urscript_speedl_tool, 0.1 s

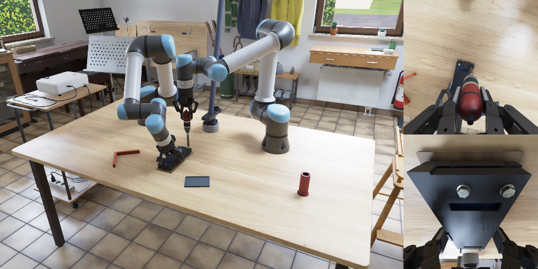R -156 787 1366, 23 87 44, -89 0 46, 72. L -88 598 1448, 1 100 -1, 98 -1 -21, 34. Camera 819, -1 44 90, 100 2 0

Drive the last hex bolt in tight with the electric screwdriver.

speedl(in_tool([0.000, 0.000, 0.000, 0.00, 0.00, 0.00]), a=5) # right
rq_move(75) # right
speedl(in_tool([0.000, 0.000, 0.031, 0.00, 0.00, 0.00]), a=5) # left
rq_move(183) # left
